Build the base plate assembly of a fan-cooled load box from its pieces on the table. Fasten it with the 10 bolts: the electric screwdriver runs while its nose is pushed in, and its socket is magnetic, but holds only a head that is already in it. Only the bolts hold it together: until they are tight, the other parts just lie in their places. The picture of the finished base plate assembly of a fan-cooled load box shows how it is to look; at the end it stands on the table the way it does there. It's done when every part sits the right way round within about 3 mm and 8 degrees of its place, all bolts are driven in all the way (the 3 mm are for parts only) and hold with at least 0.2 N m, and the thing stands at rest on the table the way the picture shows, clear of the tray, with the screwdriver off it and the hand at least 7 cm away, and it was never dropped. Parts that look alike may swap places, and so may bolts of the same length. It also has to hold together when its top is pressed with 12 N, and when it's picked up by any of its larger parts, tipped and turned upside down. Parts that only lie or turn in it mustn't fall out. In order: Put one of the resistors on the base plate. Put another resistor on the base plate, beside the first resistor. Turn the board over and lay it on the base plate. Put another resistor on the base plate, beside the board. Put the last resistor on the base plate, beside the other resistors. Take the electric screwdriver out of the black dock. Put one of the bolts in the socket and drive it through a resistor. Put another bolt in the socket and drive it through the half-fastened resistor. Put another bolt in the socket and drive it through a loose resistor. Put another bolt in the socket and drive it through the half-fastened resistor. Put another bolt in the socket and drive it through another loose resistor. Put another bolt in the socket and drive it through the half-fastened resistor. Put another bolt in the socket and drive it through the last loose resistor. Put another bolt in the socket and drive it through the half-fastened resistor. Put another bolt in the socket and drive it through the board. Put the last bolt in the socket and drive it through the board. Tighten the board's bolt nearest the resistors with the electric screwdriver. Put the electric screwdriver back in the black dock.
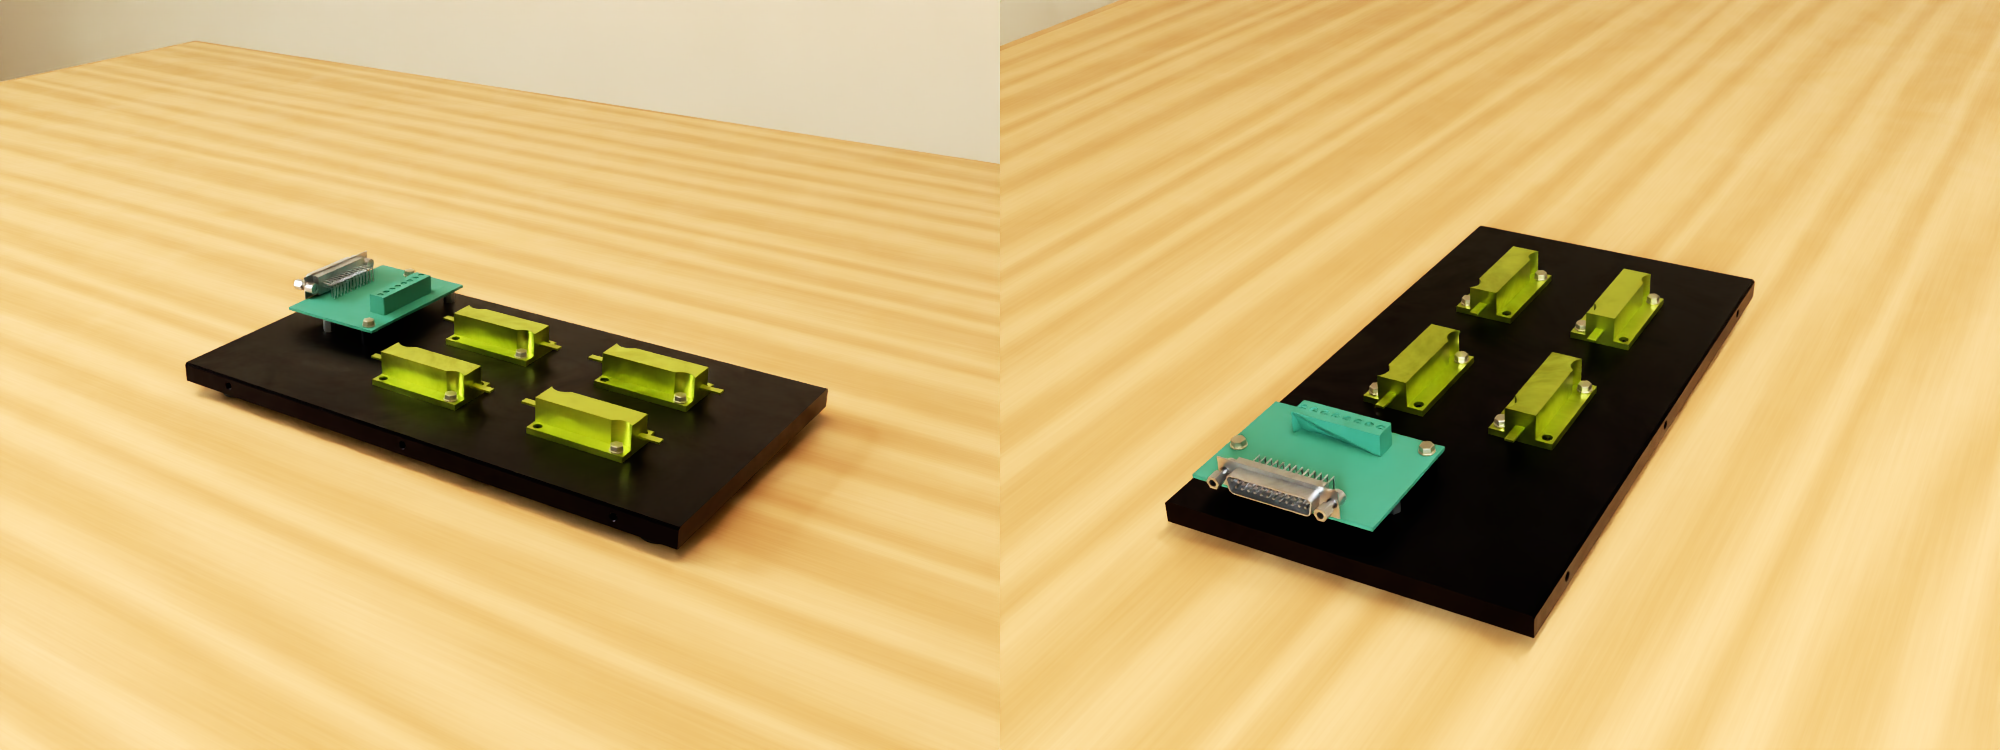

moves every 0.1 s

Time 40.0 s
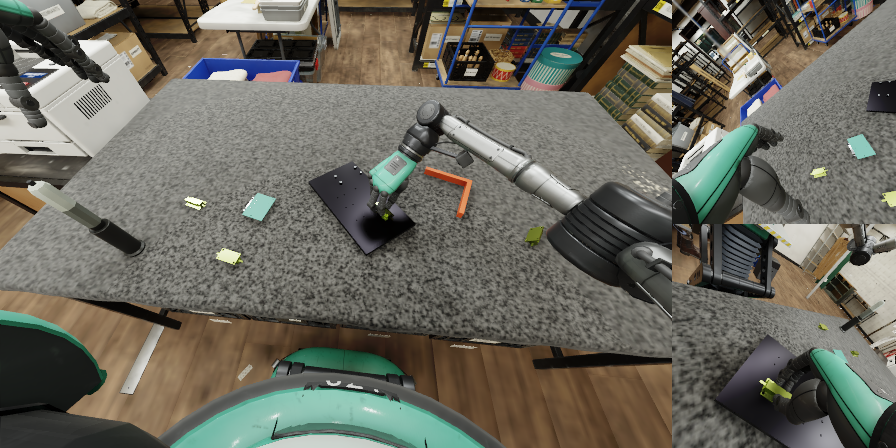C556 R529618340497600496419496442009t516536624i523561626m506561625r490543555l478542551e581559284 L406541332500600500489500401096t515512623i521394624m504394625r487393622l472396602e377549252

R500503500
R500504500
hold
R500504499
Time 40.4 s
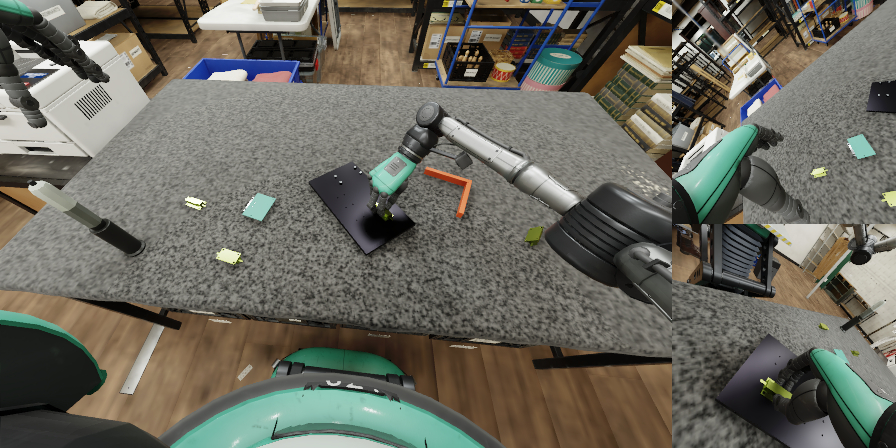C556 R529618340497600497419496442009t516536624i523560626m506560625r490543555l478542551e581559284 L406541332500600500489500401096t515512623i521394624m504394625r487393622l472396602e377549252

hold
Rt500508497m500497499
hold
Ri500495498
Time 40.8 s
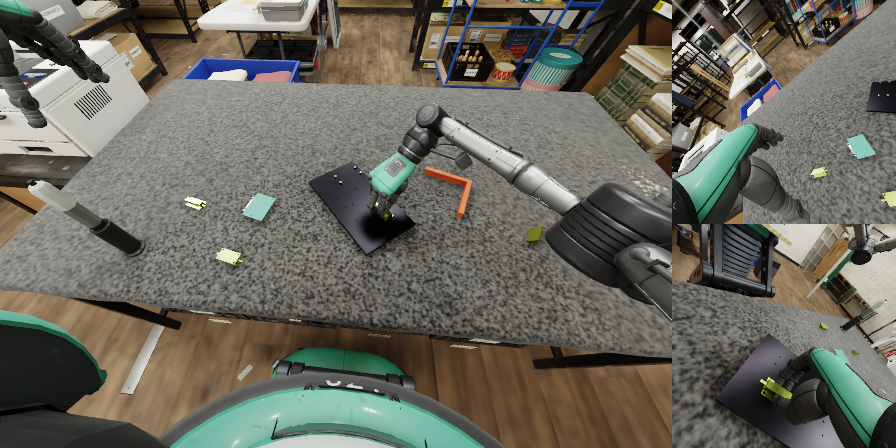C556 R529618340497600497419496442009t516536623i523560626m506560625r490543555l478542551e581560284 L406541332500600500489500401096t515512623i521394624m504394625r487393622l472396602e377549252

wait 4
Rt501508498
hold
hold
hold
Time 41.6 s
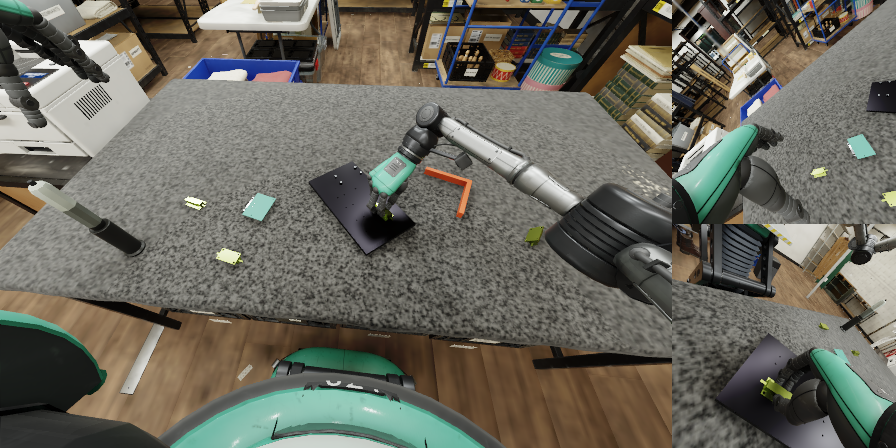C556 R529618340497600497419496442009t516536623i524560625m506560625r490543555l478542551e581560284 L406541332500600500489500401096t515512623i521394624m504394625r487393622l472396602e377549252

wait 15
R501502499
R502502498
R502502497t501509497
R502502498
R501501500
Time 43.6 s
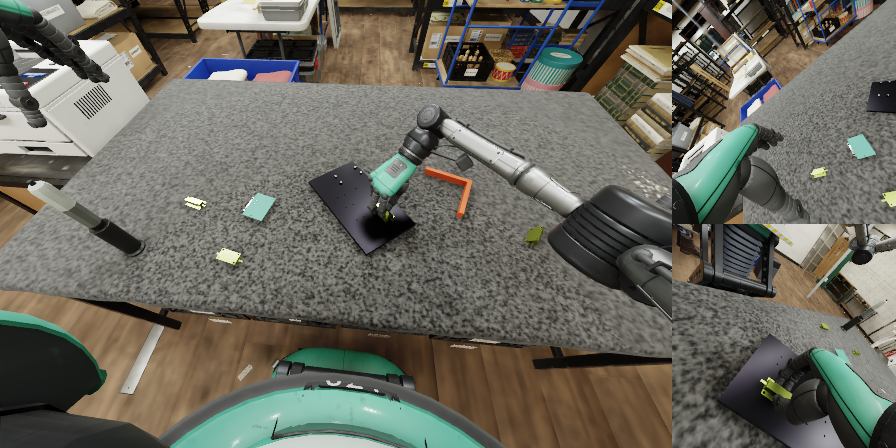C556 R530619339497600497419496442009t516536623i524560625m506560625r490543555l478542551e582560284 L406541332500600500489500401096t515512623i521394624m504394625r487393622l472396602e377549252

R501500501
R500500500
hold
R499501500
